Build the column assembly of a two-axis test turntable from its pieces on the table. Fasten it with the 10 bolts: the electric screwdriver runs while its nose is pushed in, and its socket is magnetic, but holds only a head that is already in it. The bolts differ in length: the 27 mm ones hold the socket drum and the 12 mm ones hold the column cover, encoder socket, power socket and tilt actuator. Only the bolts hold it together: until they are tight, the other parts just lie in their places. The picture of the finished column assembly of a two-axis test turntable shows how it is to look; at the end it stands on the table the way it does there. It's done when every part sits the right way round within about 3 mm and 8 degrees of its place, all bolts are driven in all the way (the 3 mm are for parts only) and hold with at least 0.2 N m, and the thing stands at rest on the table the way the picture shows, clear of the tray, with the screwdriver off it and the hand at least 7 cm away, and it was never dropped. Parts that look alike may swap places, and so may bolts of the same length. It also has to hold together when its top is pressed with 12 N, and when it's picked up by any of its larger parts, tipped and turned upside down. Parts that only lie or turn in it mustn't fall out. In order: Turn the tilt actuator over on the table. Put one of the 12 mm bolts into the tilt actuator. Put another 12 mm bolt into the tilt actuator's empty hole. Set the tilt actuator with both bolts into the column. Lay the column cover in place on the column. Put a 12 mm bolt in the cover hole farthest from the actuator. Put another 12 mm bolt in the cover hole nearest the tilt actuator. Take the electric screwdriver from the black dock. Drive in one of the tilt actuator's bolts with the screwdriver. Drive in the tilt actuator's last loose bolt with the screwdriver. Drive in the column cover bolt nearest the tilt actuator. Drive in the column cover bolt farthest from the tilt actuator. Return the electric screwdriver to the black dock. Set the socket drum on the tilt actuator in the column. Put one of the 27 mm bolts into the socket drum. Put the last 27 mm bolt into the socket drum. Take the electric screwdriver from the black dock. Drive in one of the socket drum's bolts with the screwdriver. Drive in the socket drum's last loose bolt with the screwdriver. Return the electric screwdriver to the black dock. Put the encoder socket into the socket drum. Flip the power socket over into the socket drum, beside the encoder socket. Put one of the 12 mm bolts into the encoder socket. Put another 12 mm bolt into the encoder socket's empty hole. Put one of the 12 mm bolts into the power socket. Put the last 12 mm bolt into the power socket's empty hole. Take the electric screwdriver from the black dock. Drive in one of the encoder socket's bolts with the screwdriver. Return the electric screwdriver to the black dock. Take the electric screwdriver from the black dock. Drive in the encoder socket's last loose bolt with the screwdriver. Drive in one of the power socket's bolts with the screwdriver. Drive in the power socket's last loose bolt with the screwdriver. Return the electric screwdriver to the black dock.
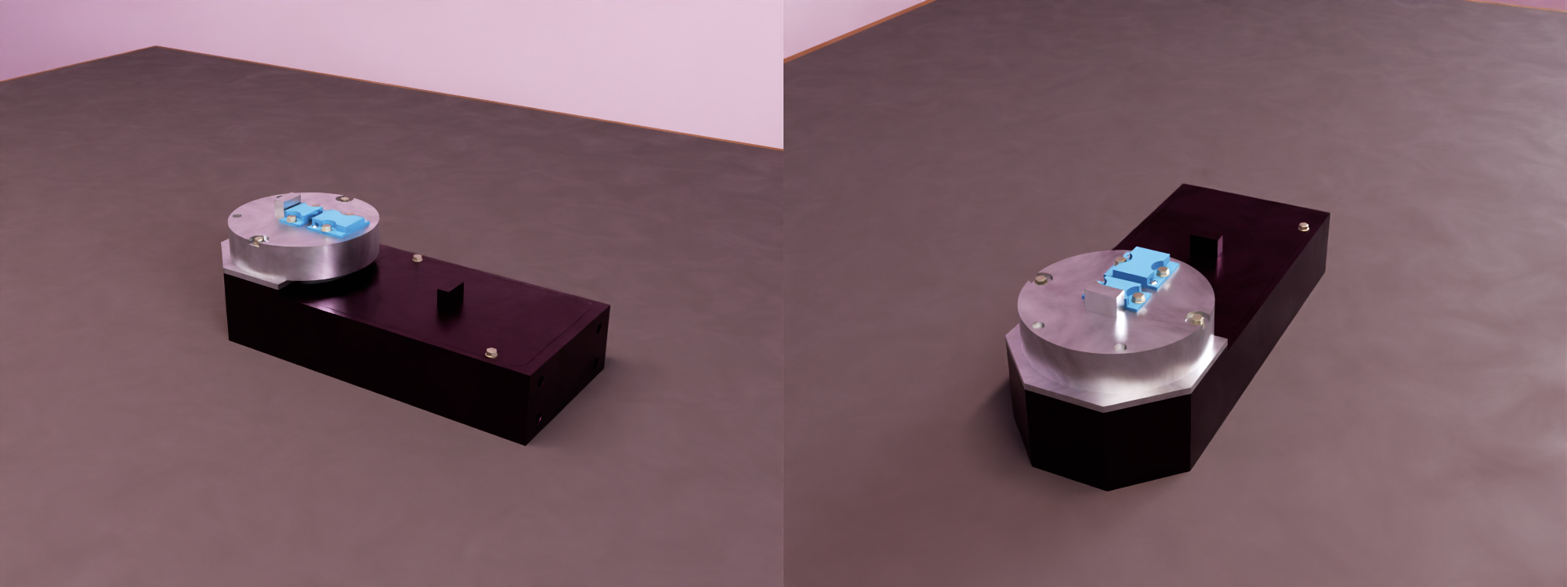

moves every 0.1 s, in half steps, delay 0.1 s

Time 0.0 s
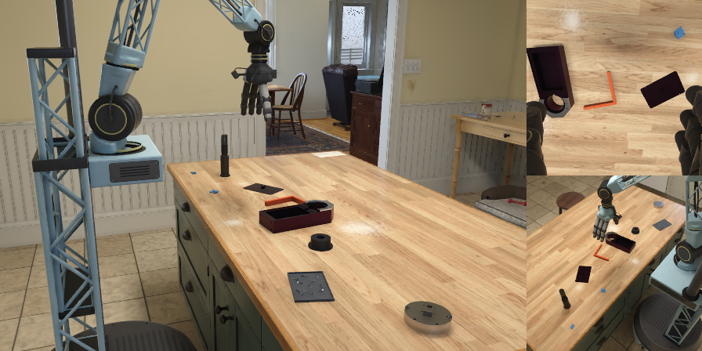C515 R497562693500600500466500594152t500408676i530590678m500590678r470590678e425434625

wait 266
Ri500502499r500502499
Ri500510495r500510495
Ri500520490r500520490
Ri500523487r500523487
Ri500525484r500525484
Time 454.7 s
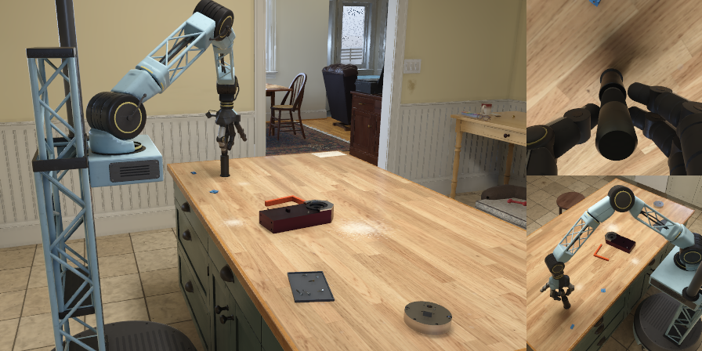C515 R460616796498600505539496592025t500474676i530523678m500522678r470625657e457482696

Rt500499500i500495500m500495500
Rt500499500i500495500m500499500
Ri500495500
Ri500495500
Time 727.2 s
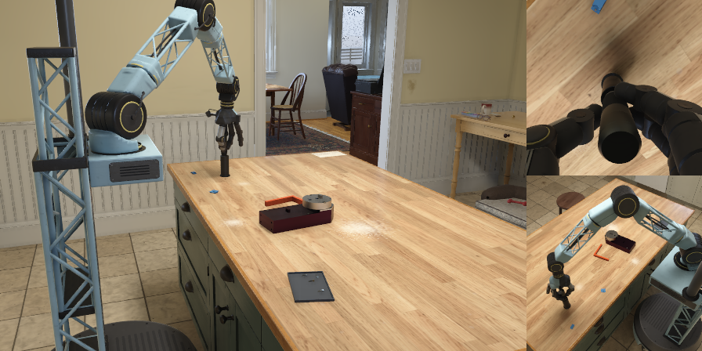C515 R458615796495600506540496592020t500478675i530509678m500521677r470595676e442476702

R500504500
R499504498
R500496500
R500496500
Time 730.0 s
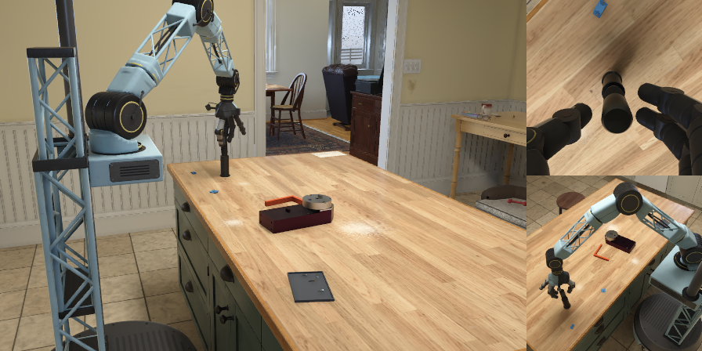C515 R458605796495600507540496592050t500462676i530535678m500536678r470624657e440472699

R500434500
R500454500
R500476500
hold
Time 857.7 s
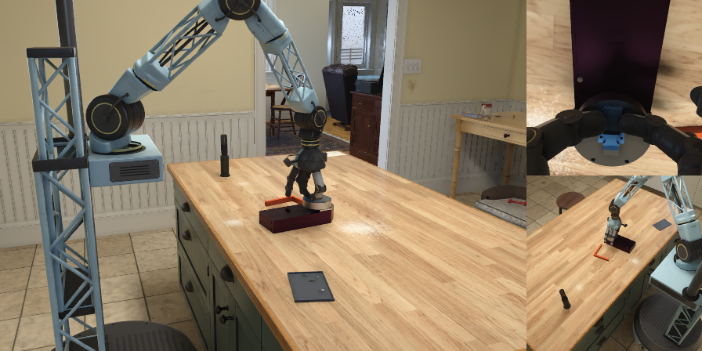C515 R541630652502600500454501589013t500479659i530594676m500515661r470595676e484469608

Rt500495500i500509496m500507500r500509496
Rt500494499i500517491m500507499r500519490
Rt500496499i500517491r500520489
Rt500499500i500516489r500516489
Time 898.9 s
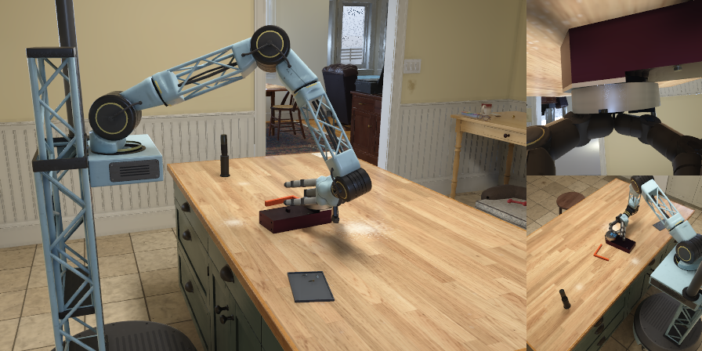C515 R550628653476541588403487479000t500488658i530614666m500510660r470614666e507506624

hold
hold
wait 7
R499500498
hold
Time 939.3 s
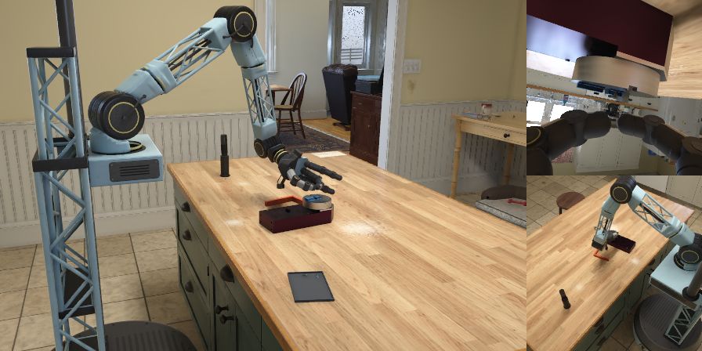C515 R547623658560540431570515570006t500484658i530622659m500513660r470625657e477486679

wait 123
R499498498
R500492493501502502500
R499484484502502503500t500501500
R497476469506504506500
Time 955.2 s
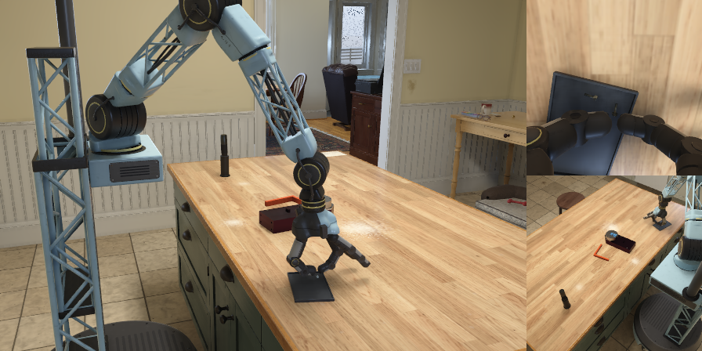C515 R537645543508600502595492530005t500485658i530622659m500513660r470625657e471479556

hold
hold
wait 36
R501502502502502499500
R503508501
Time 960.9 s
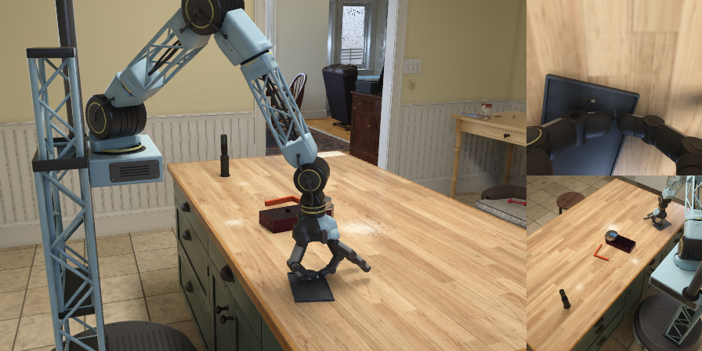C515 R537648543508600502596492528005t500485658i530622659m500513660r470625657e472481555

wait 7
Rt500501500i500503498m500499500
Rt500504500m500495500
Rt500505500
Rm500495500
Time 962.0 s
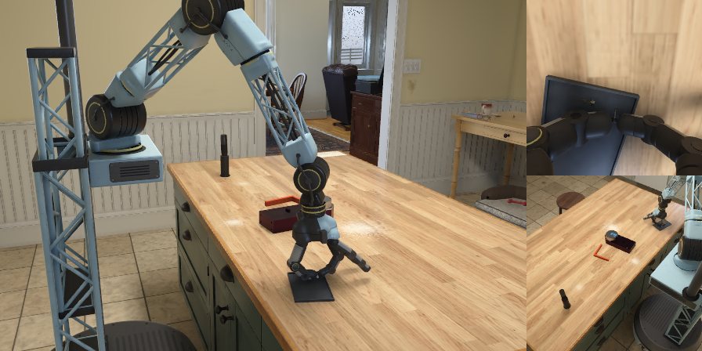C515 R537648543508600502596492528003t500486658i530623658m500512660r470625657e472481555

Rt500500499m500499499r500499501
Ri500496504m500498498r500496504
Rt500500498i500493506r500494505
Rt500502499i500493506m500497499r500493506
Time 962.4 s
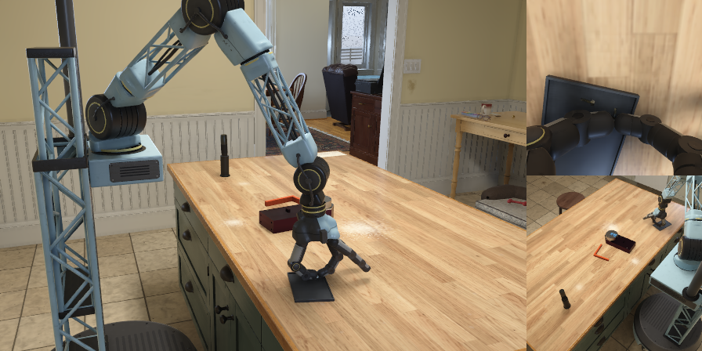C515 R537648543508600502596492528000t500487658i530624657m500510660r470624657e472481555

Ri500496503r500494505
R500498500i500496503r500494504
R500494500i500496503
R500492500i500496503r500497502
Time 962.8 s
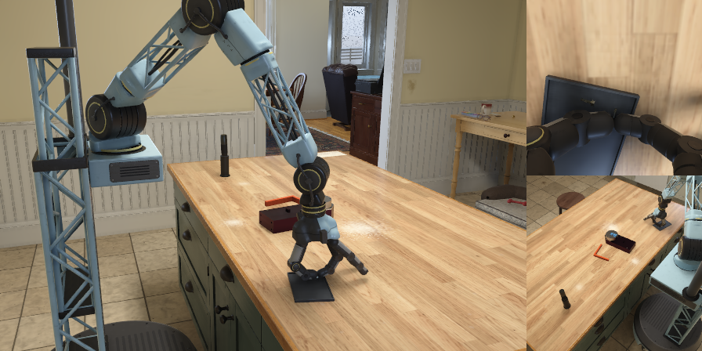C515 R537648543508600502596492528000t500487658i530617663m500510660r470616664e472481555

R500490500
R500490500
R498490501
R498492501
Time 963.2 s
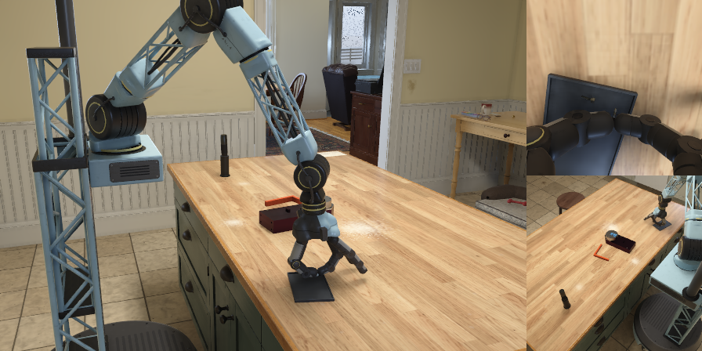C515 R537646543508600502596492528000t500487658i530614666m500510660r470614666e472480556

hold
hold
hold
R500500500
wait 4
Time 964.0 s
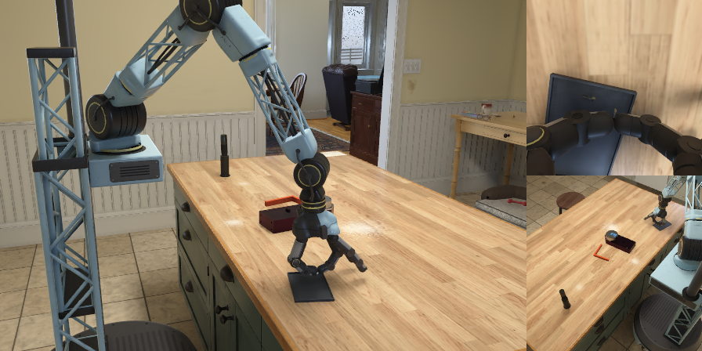C515 R537645543508600502596492528000t500487658i530614666m500510660r470614666e471479556

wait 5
R500502500
R500506500
R500510500
R500510500
R500508500
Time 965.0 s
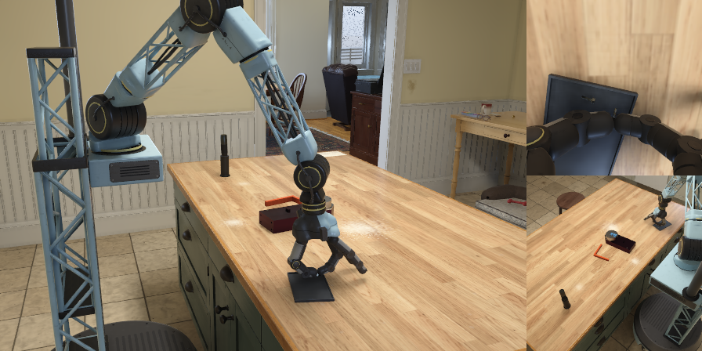C515 R537647543508600502596492528000t500487658i530614666m500510660r470614666e472480556

R500506500
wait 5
Rt500501499m500498499
Rt500501500m500499500
Rt500499500m500501500
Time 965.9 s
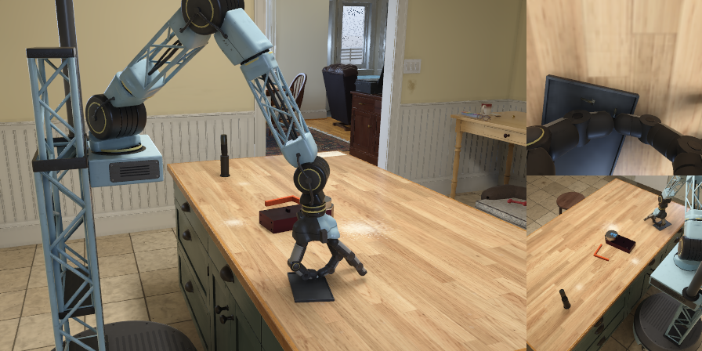C515 R537648543508600502596492528000t500487658i530614666m500510660r470613666e472481556

hold
Rt500498500m500502500
Rt500496500i500504497m500504500r500504497
Rt500497500i500507494r500507494
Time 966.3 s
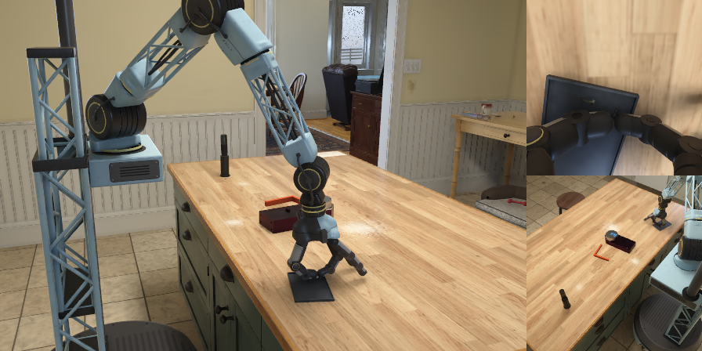C515 R537648543508600502596492528001t500486658i530614666m500511660r470613666e472481556

Ri500509493r500509493
Ri500507494r500507494
Ri500505496r500505496
R500498500
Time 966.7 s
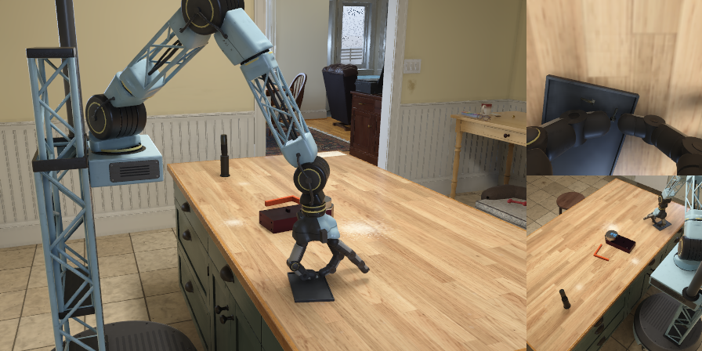C515 R537648543508600502596492528007t500484658i530622659m500514660r470622659e472481556

R500492500
R498488501
R498484501
R500486500
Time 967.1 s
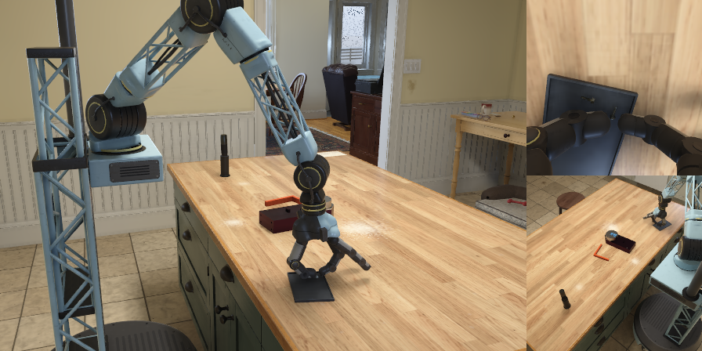C515 R537647543508600502596492528007t500484658i530624657m500514660r470624657e472480556

hold
hold
hold
hold
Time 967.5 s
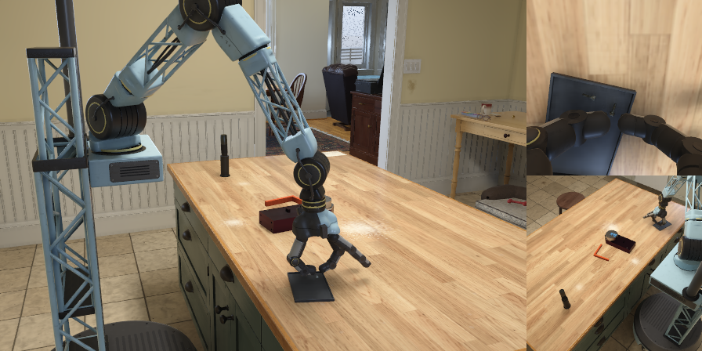C515 R537645543508600502596492528007t500484658i530624657m500514660r470624657e471479556

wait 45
Rt500501500m500499500
R500498500500506500500
R500498500500516500500
R498500501500528500500
R498500501500536500500
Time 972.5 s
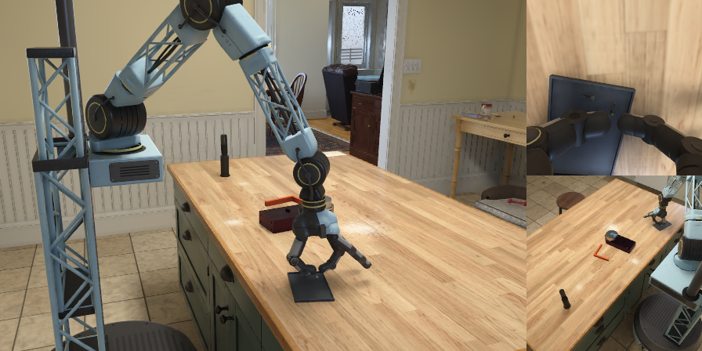C515 R537645543508600502598492520006t500484658i530624657m500513660r470624657e471478557

R500500500500534500500
R501500502500526500500
R501500502500516500500
hold
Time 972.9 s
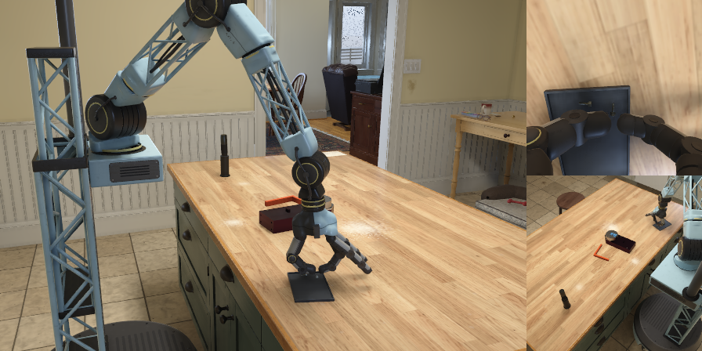C515 R537645543508600500600492498005t500484658i530624657m500513660r470624657e474477562

hold
hold
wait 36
R498504501
R497508499498502501500
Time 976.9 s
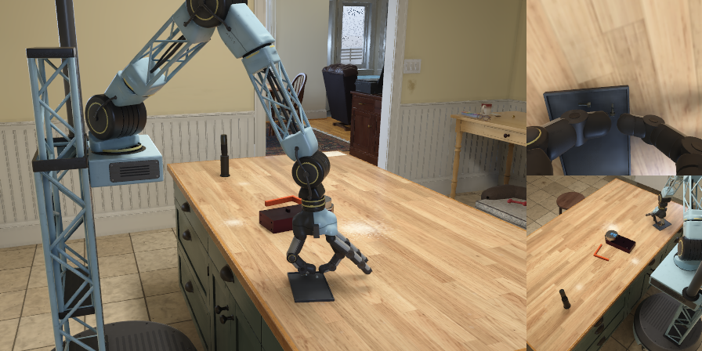C515 R537645543509600500600491497005t500484658i530624657m500513660r470624657e474477562

R499512498
R500512500500502500500
R499512498
R499508498
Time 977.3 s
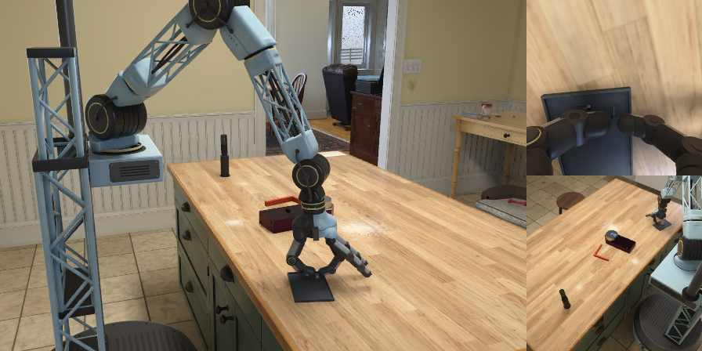C515 R537647543508600499600492496005t500484658i530624657m500513660r470624657e476479563

hold
hold
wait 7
R501500502
hold
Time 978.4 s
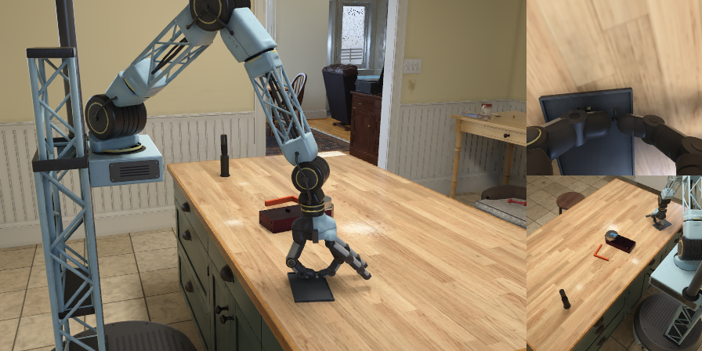C515 R537648543508600499600492496005t500484658i530624657m500513660r470624657e476479562

R501500502
hold
hold
hold
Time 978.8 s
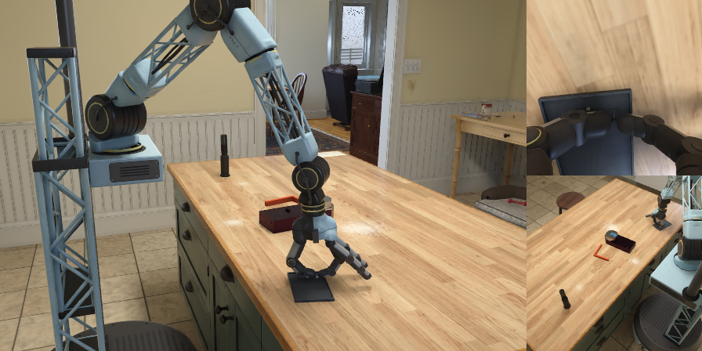C515 R537648543508600499600492496005t500484658i530624657m500513660r470624657e476479563

hold
hold
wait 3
Rt500502500m500498500
Rt500505500m500495500
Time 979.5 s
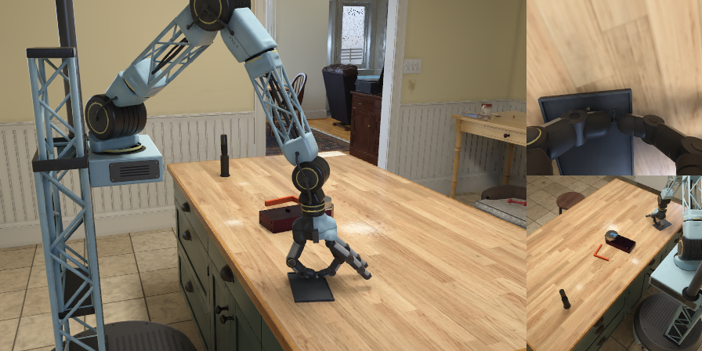C515 R537648543508600499600492496005t500484658i530624657m500513660r470624657e476479563

Rm500495500
Rt500505500m500495500
Rt500500499m500498499
Rt500500498i500497503m500497497r500496504
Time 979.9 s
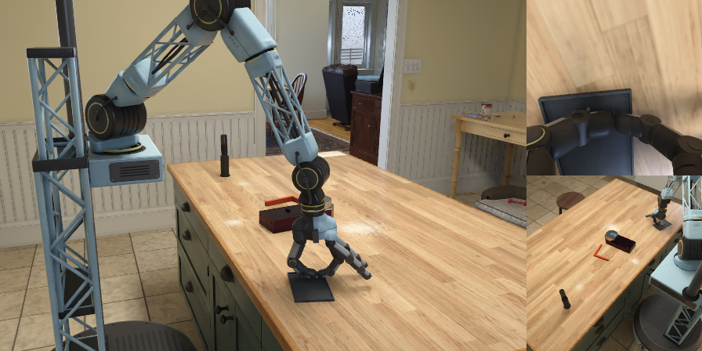C515 R537648543508600499600492496000t500488659i530624657m500510661r470624657e476479563

Ri500495504m500497497r500494505
Ri500495504m500498498r500493506
Ri500496503
R500496500i500495504r500495504
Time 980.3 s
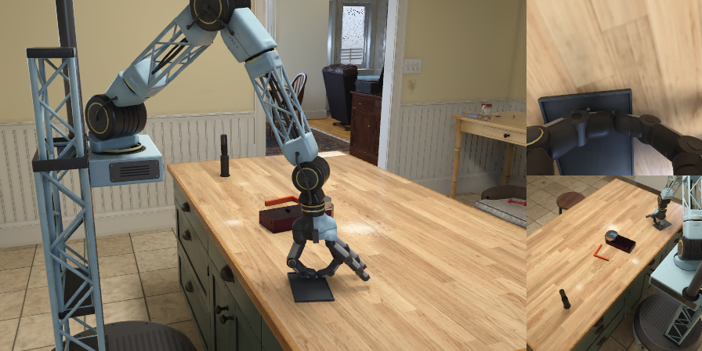C515 R537648543508600499600492496000t500486658i530620661m500509660r470619662e476479563

R500494500i500494504
R500492500
R500492500
R500490500
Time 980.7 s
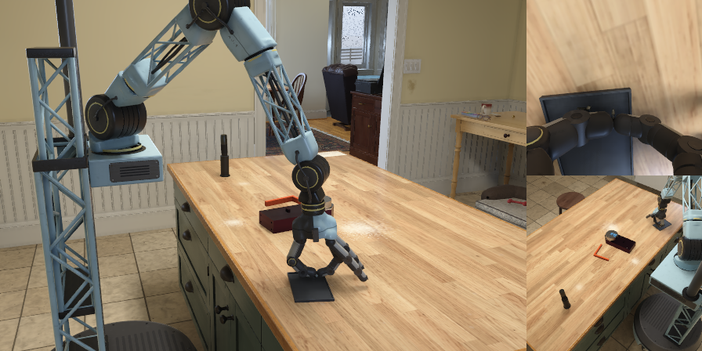C515 R537647543508600499600492496000t500486658i530614665m500509660r470614665e476479563

R500490500
hold
hold
R500500500
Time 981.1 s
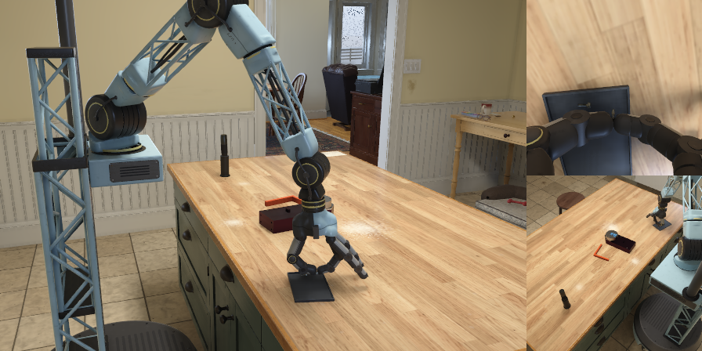C515 R537645543508600499600492496000t500486658i530613666m500509660r470614666e475477563

hold
hold
hold
hold
Rt500502499
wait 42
R499496503
R500490507500502500500
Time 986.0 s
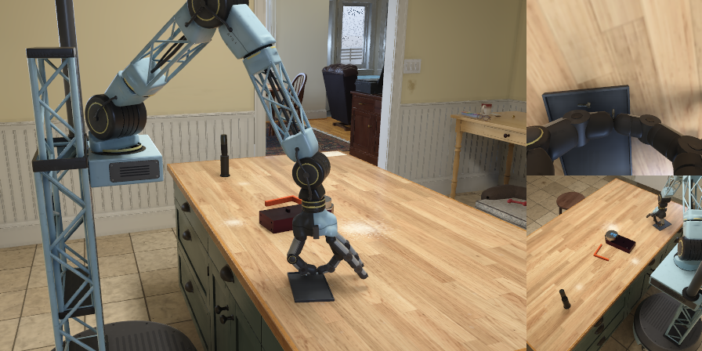C515 R537645543508600499600492496000t500487658i530613666m500510660r470614666e475478563

R501484521499506503500
R501480537498510504500
R503476559497516507500
R501474574498522508500
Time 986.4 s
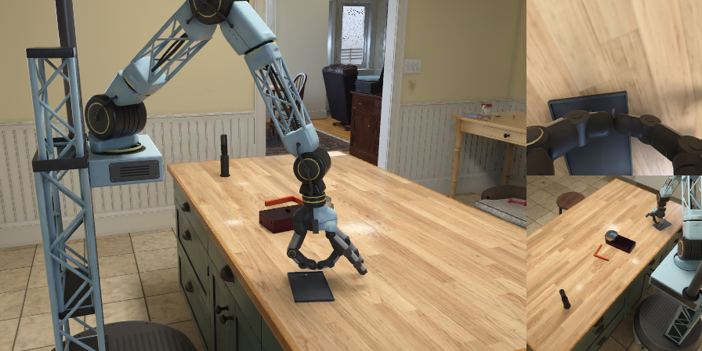C515 R537643547507600499599493492000t500487658i530613666m500510660r470614666e475475568

R504474587497528511500
R506476590497534514500
R507480592497542518500
R507480592498548520500m500499500
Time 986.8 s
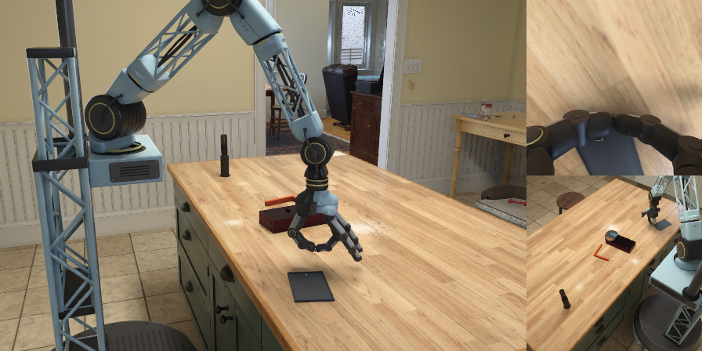C515 R538637564499600496596500472000t500487658i530613666m500510660r470614666e480470587

R506480590501550521500
R505480588504552521500
R506480586505554523500m500498499
R506480586506554522500
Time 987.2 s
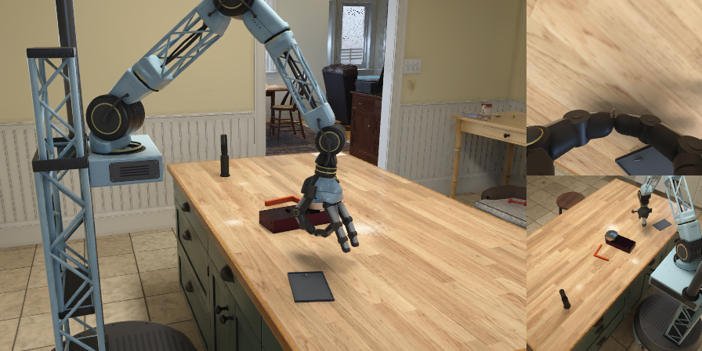C515 R539633583484599500579512439000t500487658i530613666m500510660r470614666e485471603

R506480586508552521500
R504482582510552520500
R503484581512552516500
R504484580514552515500
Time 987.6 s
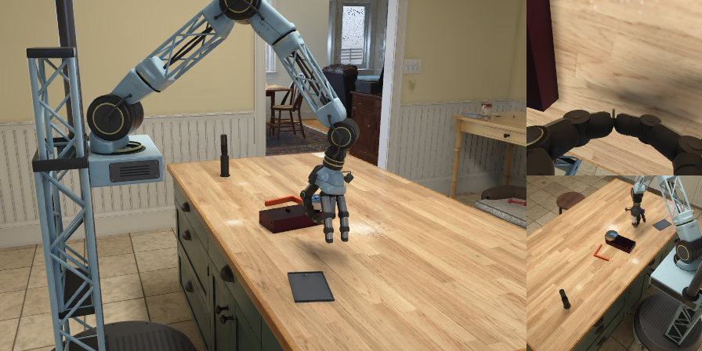C515 R539629602472595513547525415000t500487658i530613666m500510660r470614666e487474611

R505482577514550515500
R504484575516548514500
R503486569515544517500
R503486562513540520500
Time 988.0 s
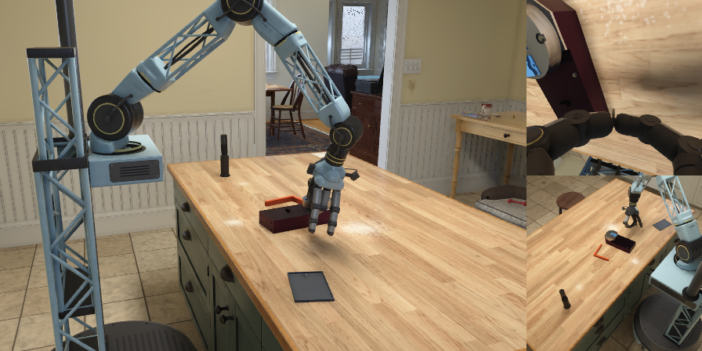C515 R540625619470590532510536407000t500487658i530613666m500510660r470614666e488474612

R508490554510532527500
R507492550508524532500
R507494545507518538500
R506494541507516542500
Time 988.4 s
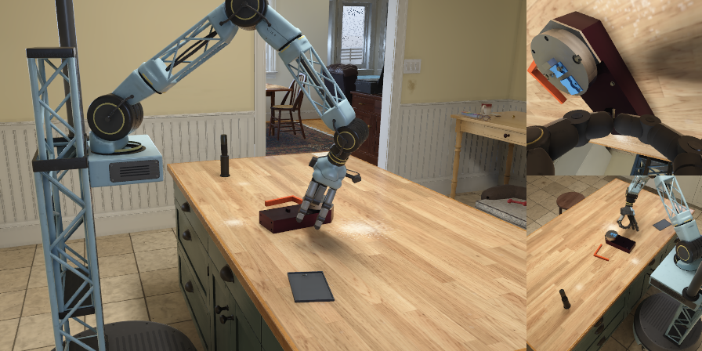C515 R541622631463582545480540411000t500487658i530613666m500510660r470614666e492479614

R504496537508514544500
R504496537510514543500
R503498538511514540500
R501498537510512539500
